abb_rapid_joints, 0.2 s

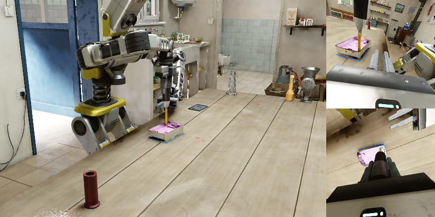R joints 106 13 -96 115 -77 82 -72, 309 14 204, 2 0 -100, 15 99 0, 36. L joints 56 70 -115 119 11 40 -156, 232 91 86, 0 -100 -6, -100 0 -1, 14. Torso joints 374. Base. Camera 967 -1302 553, -44 85 -29, 89 46 1
T_ROB_R: MoveAbsJ [106.2,13.4,-95.6,114.6,-77.2,82.2,-72.0], vmax, fine, tool0;
T_ROB_R: g_MoveTo 36.5;
T_ROB_L: MoveAbsJ [56.2,69.6,-115.4,118.7,10.9,40.5,-155.8], vmax, fine, tool0;
T_ROB_L: g_MoveTo 14.4;
Set_torso [373.8];
Set_base [0.0,0.0,0.0];

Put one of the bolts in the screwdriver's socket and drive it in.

T_ROB_R: MoveAbsJ [105.3,13.7,-95.8,114.4,-77.0,81.7,-72.5], vmax, fine, tool0;
T_ROB_R: g_MoveTo 26.5;
